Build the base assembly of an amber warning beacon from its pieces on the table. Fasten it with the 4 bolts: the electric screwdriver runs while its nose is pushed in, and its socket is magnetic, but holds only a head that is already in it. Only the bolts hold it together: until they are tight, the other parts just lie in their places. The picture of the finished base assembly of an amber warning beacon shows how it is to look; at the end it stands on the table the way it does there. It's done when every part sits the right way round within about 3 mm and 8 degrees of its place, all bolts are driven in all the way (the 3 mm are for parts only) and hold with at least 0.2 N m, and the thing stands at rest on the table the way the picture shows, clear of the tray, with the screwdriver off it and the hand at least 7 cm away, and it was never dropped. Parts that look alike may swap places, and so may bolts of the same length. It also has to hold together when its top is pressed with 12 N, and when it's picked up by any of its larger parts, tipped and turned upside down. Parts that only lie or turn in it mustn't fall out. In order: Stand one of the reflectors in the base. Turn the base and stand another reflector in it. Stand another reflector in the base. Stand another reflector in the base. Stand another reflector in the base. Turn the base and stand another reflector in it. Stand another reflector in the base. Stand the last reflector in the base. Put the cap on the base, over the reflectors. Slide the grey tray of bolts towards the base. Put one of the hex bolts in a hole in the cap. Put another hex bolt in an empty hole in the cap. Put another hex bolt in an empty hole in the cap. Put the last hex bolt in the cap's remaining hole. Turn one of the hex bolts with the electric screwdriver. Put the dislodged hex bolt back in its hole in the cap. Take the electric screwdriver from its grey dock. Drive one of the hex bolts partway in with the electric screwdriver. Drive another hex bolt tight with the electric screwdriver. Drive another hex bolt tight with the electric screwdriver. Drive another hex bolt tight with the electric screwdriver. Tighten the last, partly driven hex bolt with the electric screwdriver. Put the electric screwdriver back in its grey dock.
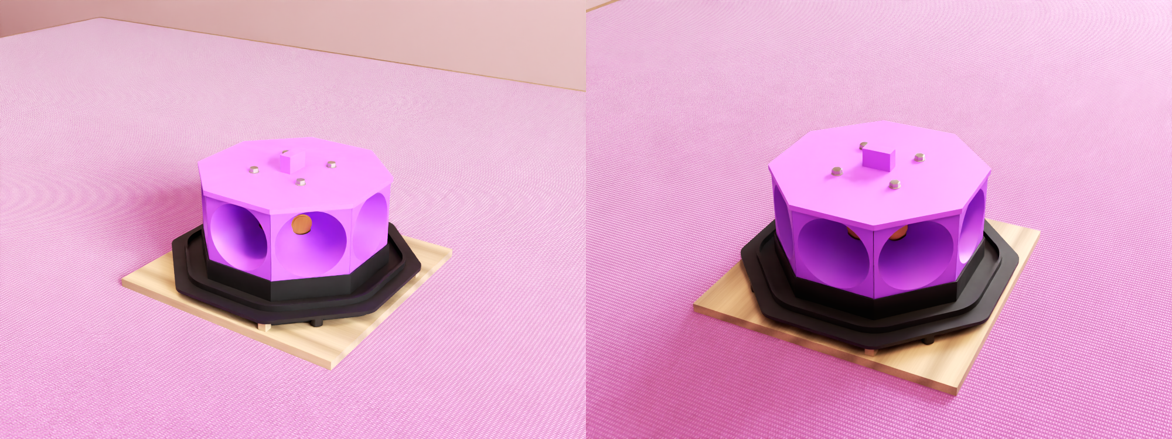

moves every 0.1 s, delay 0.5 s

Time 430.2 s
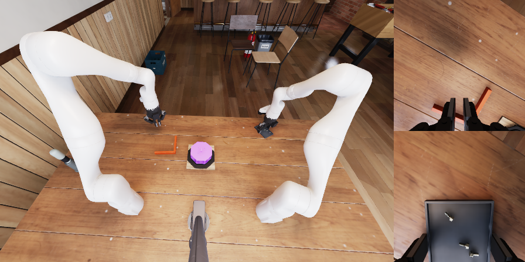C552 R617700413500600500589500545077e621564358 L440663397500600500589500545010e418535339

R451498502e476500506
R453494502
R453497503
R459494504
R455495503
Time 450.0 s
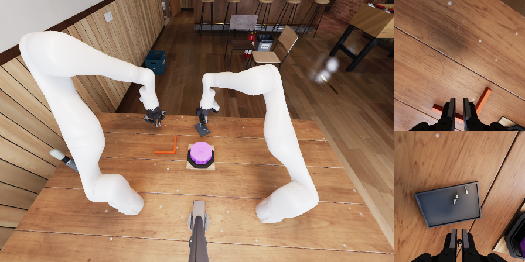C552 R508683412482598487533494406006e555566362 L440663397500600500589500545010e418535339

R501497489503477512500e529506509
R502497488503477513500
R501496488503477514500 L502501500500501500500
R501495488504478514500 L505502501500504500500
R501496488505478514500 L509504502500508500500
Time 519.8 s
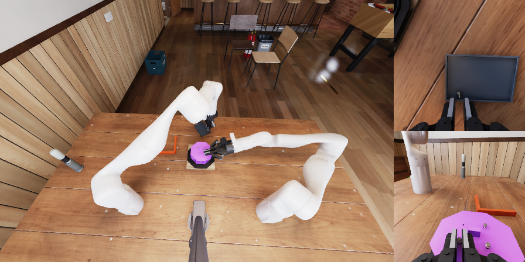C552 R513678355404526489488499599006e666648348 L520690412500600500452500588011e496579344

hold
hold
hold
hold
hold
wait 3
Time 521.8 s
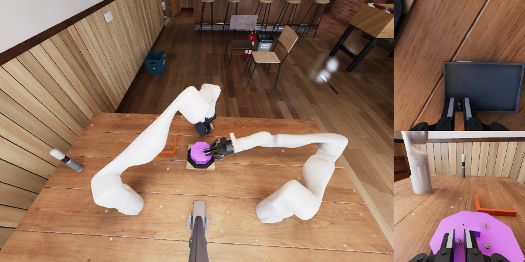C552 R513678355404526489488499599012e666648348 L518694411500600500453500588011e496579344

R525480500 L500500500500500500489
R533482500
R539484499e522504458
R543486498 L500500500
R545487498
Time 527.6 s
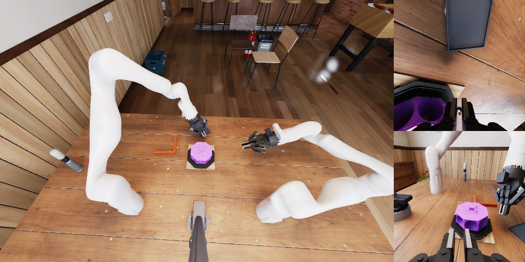C552 R563657354404525489488499599012e688642301 L510678388547586481584464541006e426557368

L495496486513521484500
L496496487514520484500
L496496487515520484500
L495496487515519483500
L495496486516518483500
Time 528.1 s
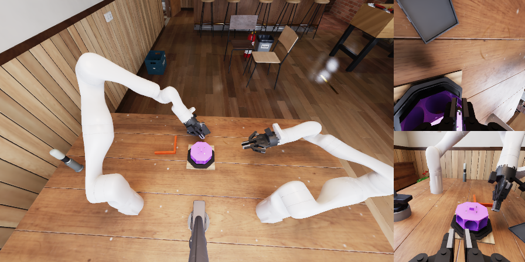C552 R562657354404525489488499599012e688642301 L508675382559577476579439499006e406565374

L495496487516517483500
L496495487517517483500
L496495487517516483500
L496495487518515482500
L496496487518514482500
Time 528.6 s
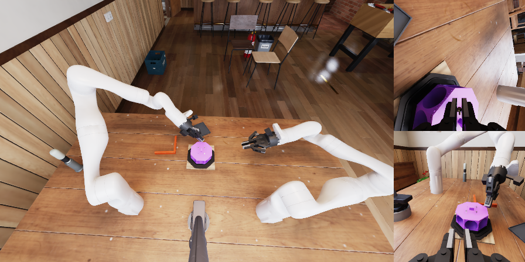C552 R562657354404525489488499599012e688642301 L506673375570565471550426455006e386580379

L496496487518513482500
L496495486518513482500
L495495487519512482500
L495496487520511482500
L496497487520510482500
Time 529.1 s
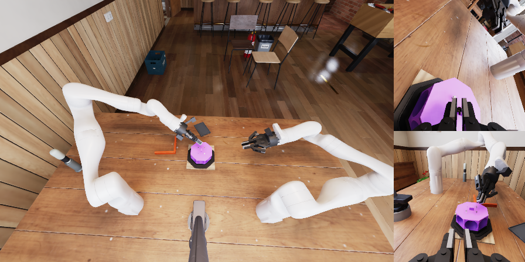C552 R562657354404526489488499599012e688642301 L504671368579552467509437423006e369600380

L497498488518509483500
L497503490514507487500
L498509494510504492500
L499514497505502496500
L500516498
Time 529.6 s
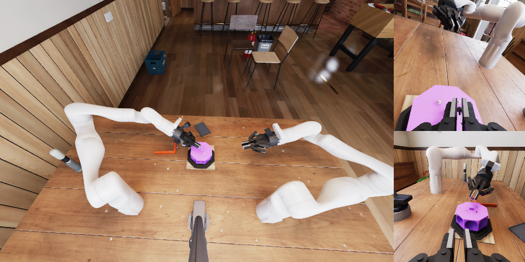C552 R562657354404526489488499599012e688642301 L501668361586537464474471408006e356626376

L500513500
L500508500500500500500
hold
hold
L500500500
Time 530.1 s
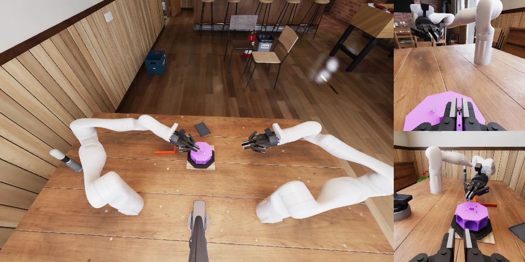C552 R562657354404526489488499599012e688642301 L500671357589527462461500408006e352646371

hold
hold
hold
hold
hold
hold
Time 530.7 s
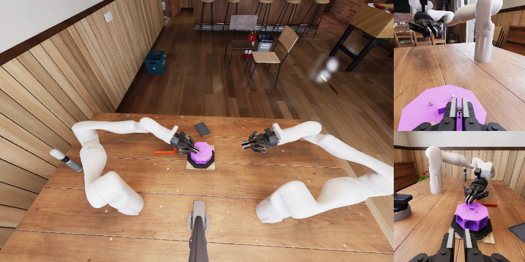C552 R562657354404526489488499599012e688641301 L500675357589527462461500408006e352649370

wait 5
L500501501
L501503501500499501500
hold
L501502499
L500502501
L500502501
L500502500
L500502500
L500502500
L500503500
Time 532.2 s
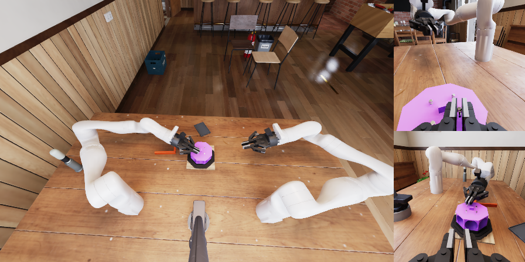C552 R562657354404526489488499599012e688642301 L500676357589527463462500408006e352649371

hold
hold
hold
hold
hold
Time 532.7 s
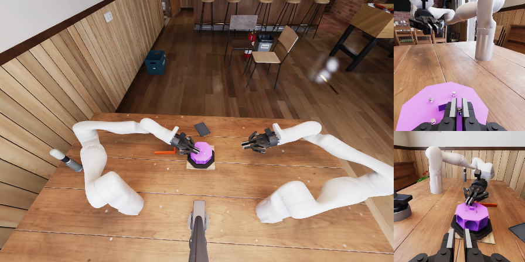C552 R562657354404526489488499599012e688642301 L500677357589527463462500408006e352649370

hold
hold
hold
hold
hold
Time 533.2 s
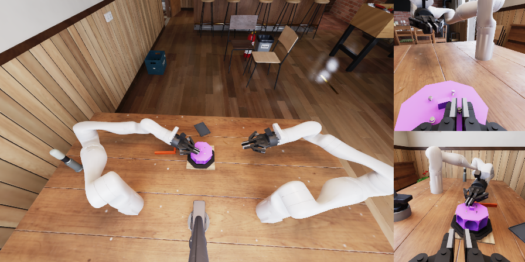C552 R562657354404526489488499599012e688642301 L500677357589527463462499408006e352650370

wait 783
L500501500500500500514
L500501500500500500506
hold
hold
hold
hold
hold
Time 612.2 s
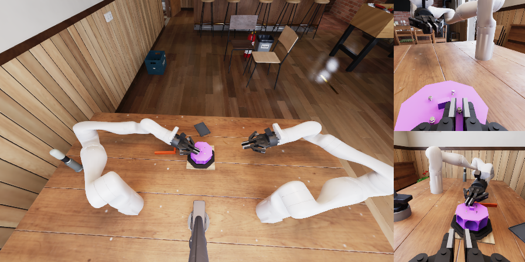C552 R562657354404526489488499599012e688642301 L500678357589527463462500408018e352650370

L499499501
L497498501
L494497503
L492494503
L489488505e491496493
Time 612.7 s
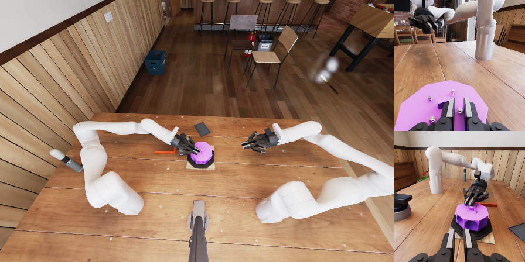C552 R562657354404526489488499599012e688642301 L500678357589527463462499408012e352650370

L484483508498500501508
L478482513496499504500
L472484518493497507523
L467488523490496511500
L462491527488494513515
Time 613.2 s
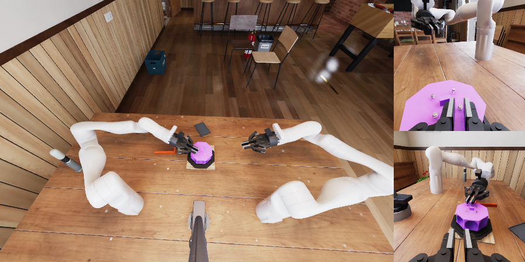C552 R562657354404526489488499599012e688642301 L498676358589527463462499408012e351649369

L461492529487493514500
L460494530487493514510
L460494530487493514500
L459494529487492514500e498464492
L459494529487492514500
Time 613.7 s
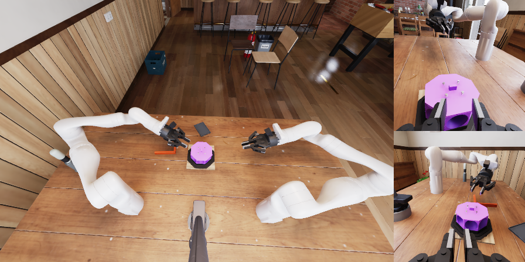C552 R562657354404526489488499599012e688642301 L484668367587534464468484407040e343637364

L459495526488491515500
L458494521488490515500
L457493511487489515500
L455493499487487516500e498460476
L454492489487486517500
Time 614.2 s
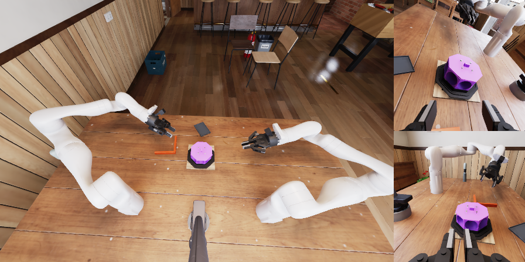C552 R562657354404526489488499599012e688641301 L462664382581548467489457411061e339615358

L453492483487485518500
L454491480487484517500
L454491479487483517500
L453491480488482516500e508459461
L454491481489482516500
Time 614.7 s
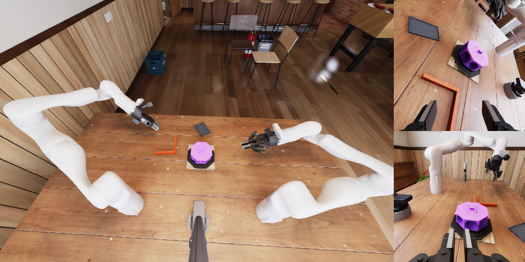C552 R563657354404526489488499599012e688641301 L439660388573562471521439424061e339595350

L453492480490482516500
L455490480490482516500e518465466
L453490481491480515500
L454491481492479515500
L453491480493479515500
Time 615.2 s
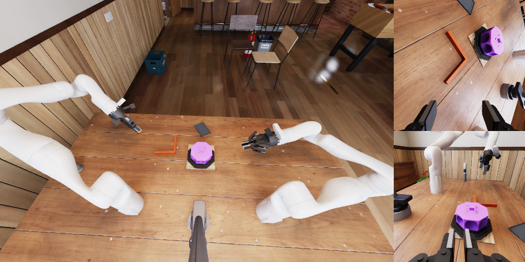C552 R562657354404526489488499599012e688642301 L414656378560576476561437452061e340571329

L454491480493479515500
L453492480494479514500e524478475
L454492480495478514500
L453491480496477513500
L454490481497477513500
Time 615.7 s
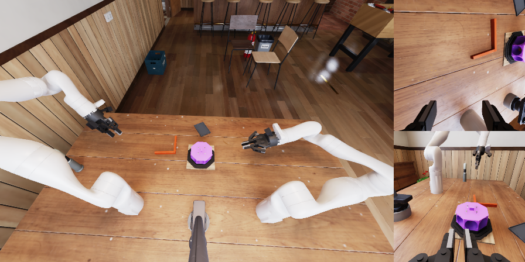C552 R562657354404526489488499599012e688642301 L390651367545587482587453489061e350553310

L453491480498477513500e522486483
L454490480498477513500
L453491480499477512500
L454490481500476512500
L455491481501476511500
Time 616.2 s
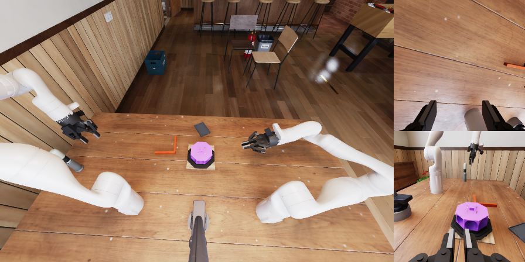C552 R562657354404526489488499599012e688642301 L365646357529595489592476531061e363541297

L459490483502478510500e513494491
L466493485502482508500
L476494490501488506500
L487498495501494504500
L495499498
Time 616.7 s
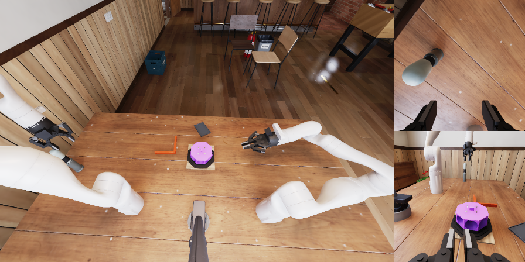C552 R563657354404526489488499599012e688642301 L340641346510599496573495568061e374535290

hold
L500500501500500500500
hold
hold
hold
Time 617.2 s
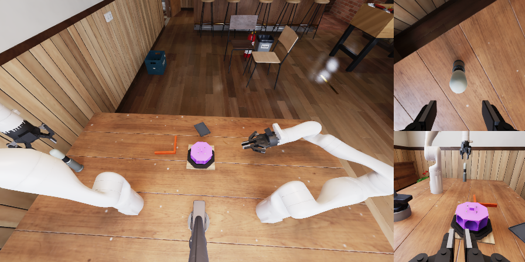C552 R562657354404526489488499599012e688642301 L327638340500600500555500584061e378533287

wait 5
L500502500
L499505501
L498511502
L497515503
L497519502
L497522502
L498525501e486507500
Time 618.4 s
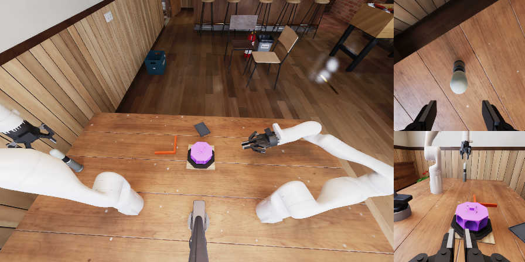C552 R562657354404526489488499599012e688642301 L327638341500600500555500584061e379533287

L499526500
L499525499
L500523500
L500518500
L500514500
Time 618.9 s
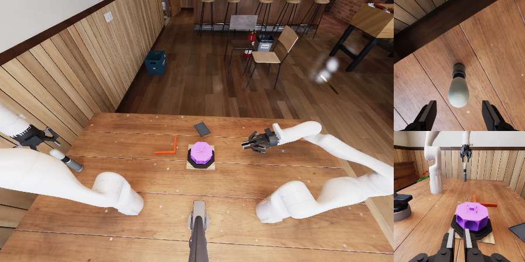C552 R562657354404526489488499599012e688641301 L325647342500600500555500584061e373535289

L500509499
L500505501
hold
hold
hold
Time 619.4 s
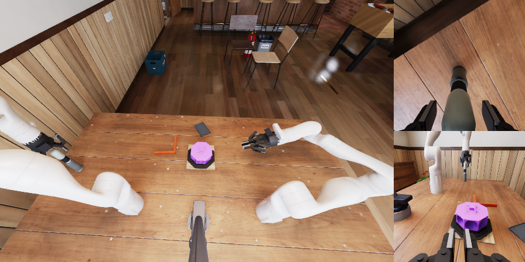C552 R562657354404526489488499599012e688641301 L325659342500600500555500584061e367539290

L500500500500500500460
L500500500500500500460
L500500500500500500460
L500500500500500500460
L500500500500500500465
hold
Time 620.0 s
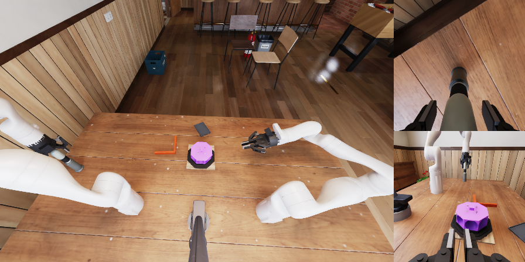C552 R562657354404526489488499599012e688641301 L325662342500600500555500584061e366539290

hold
hold
hold
hold
hold
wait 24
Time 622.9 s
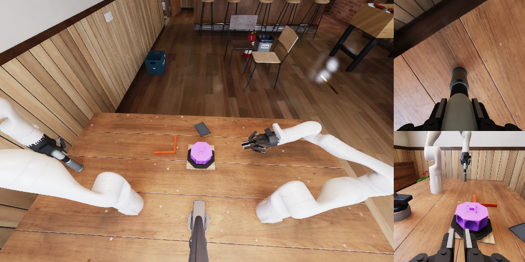C552 R562657354404526489488499599012e688642301 L325662342500600500555500584034e366539290

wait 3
L500500500
L500498500
L500495500
L500489500
L499483500
L499477500
L500473500e511494495
L500469501
L499467500
L500466501
L501466500
L506469501500498500500
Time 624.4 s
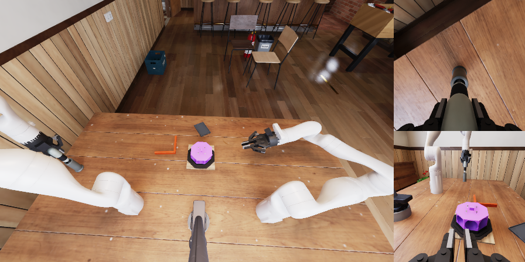C552 R563657354404526489488499599012e688642301 L325656342500600500555500584034e369537289

L514475502500496500500
L527484504500493500500e524491500
L538491505499491500500
L546497506499489500500
L549498507500488500500
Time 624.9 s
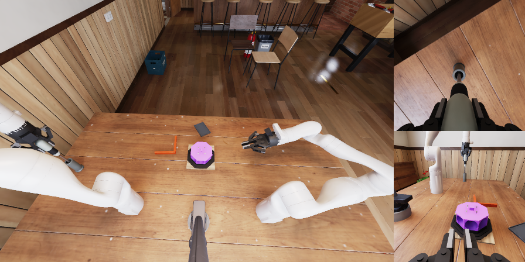C552 R562657354404526489488499599012e688642301 L325639342500600500555500584034e377534288

L551499507501487499500
L551498507500487499500
L550498506500487500500
L550498507500488500500
L550498507500488499500
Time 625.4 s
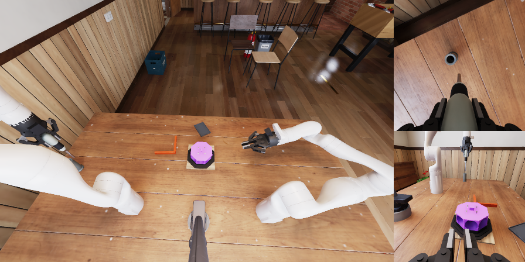C552 R562657354404526488488499599012e688641301 L341631344500600499543501590034e392528289

L550497507500487499500
L550497507500487500500
L551498508500487500500e539503498
L551499508500488499500
L550499507500488499500e538506498
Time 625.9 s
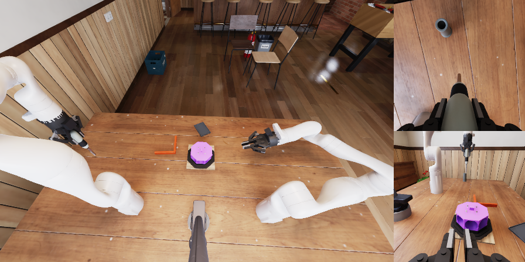C552 R562657354404526488488499599012e688641301 L367631347499600500520500598034e415524291

L550499507500487499500
L551499507500487500500
L550499507500488500500e538511497
L550498507500488499500
L549498508500487499500
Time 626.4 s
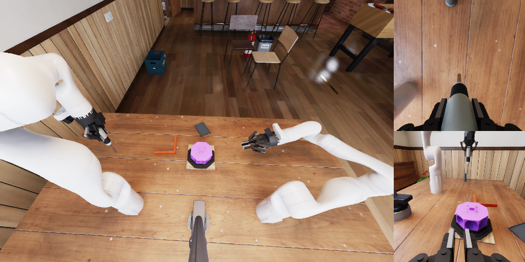C552 R562657354404526488488499599012e688641301 L394630351499600500497500600034e435525289

L550497507500487499500
L551497507500488499500
L551498507500488499500
L551498507500488499500
L550498507500487499500
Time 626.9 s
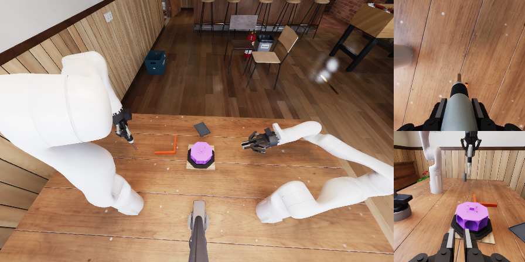C552 R562657354404526488488499599012e688641301 L421630355499600500473500596034e456531287

L550498508501487499500
L550499509500488499500
L550498509500488499500
L550498509500487499500
L551498508500487499500
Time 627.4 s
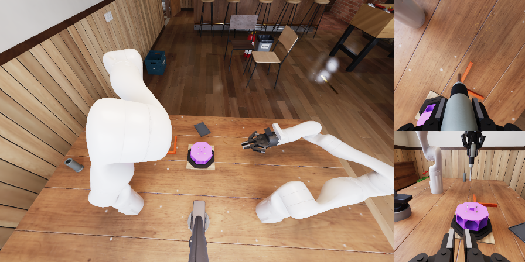C552 R562657354404526488488499599012e688641301 L448630358499600499452500588034e477541286

L550498508500488499500
L549498508500488499500
L546499507500488499500
L537502506501491499500
L527505505501494499500
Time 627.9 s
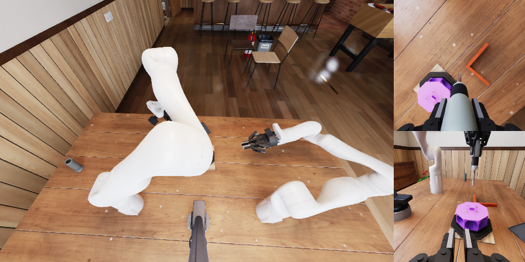C552 R562657354404526488488499599012e688641301 L475630362499600500432500574034e493554286

L515506503500496499500
L505504502
L500501502
hold
hold
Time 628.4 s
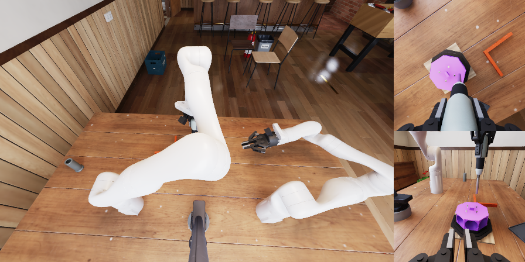C552 R562657354404526488488499599012e688641301 L499631365499600500418499557034e504566288

hold
L500499500
hold
hold
hold
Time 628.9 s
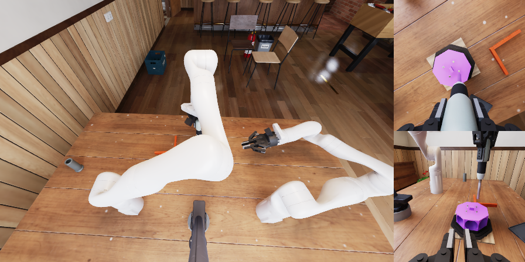C552 R563657354404526489488499599012e688641301 L503633366500600500416500555034e506568289

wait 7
L500503499
L500507499
L500513498
L500516498
L500514498
L500509499
L500504500
L500502500
L500501500
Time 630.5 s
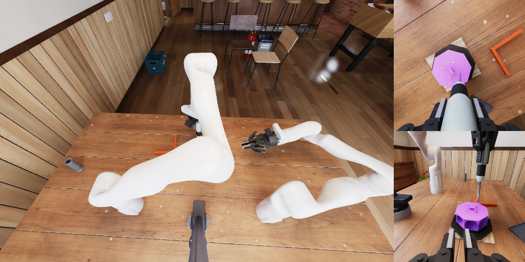C552 R562657354404526489488499599012e688641301 L503636366500600500416500555034e506570289

L500502500
L500502500
L500502500
hold
L500502500
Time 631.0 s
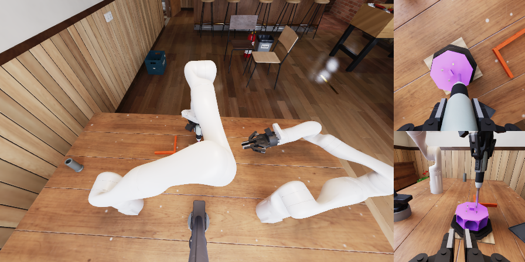C552 R562657354404526489488499599012e688641301 L503641365500600500416500555034e508572288

hold
hold
hold
hold
hold
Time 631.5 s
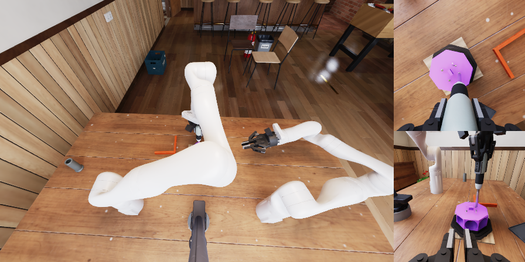C552 R562657354404526489488499599012e688641301 L503642365500600500416500555034e508572288

hold
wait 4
L500500501
hold
L500501500
L500501500
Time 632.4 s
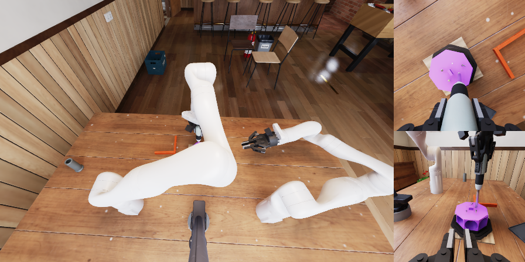C552 R562657354404526489488499599012e688641301 L503643365500600500416500555034e508573288

L500503500
L500504500
L500506500
L500507500
L500507500
hold
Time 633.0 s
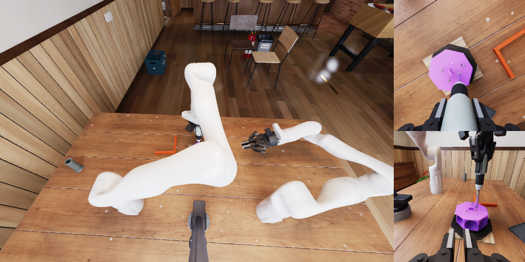C552 R562657354404526489488499599012e688641301 L503643366500600500416500555034e509573288

hold
L500506499
hold
hold
hold
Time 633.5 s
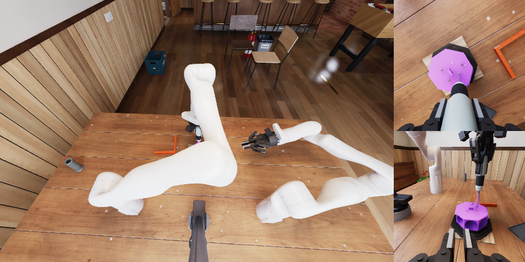C552 R562657354404526489488499599012e688641301 L503644366500600500416500554034e509573288

hold
hold
hold
hold
hold
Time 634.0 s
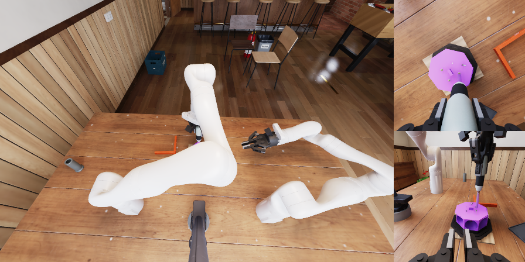C552 R562657354404526489488499599012e688641301 L503644366500600500416500554034e509573288

L500504499
L500500499
L500498499
L500499500
hold
